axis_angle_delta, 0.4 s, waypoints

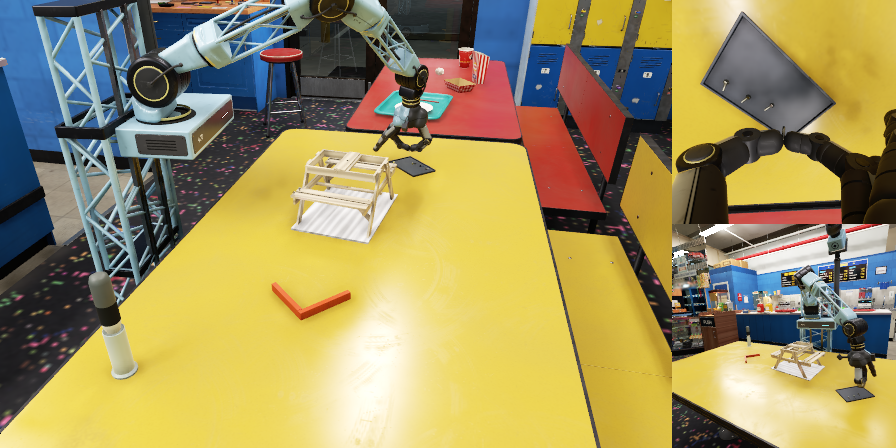R 741 422 52, 4 18 -98, -97 24 1, 0, tips 0 -13 158, 30 115 165, 0 10 160, -30 115 165. Base. Camera 730 -1325 729, -13 86 -49, 99 14 -1

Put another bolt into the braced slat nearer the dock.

position: -1.5 -7.0 13.8; rotation: 0.40 -0.90 -0.17 19.1; thumb: 0.0 0.2 -0.1; index: 0.0 -0.5 0.3; middle: 0.0 -0.3 -0.1; ring: 0.0 -0.3 0.2
base: 0.0 0.0 0.0
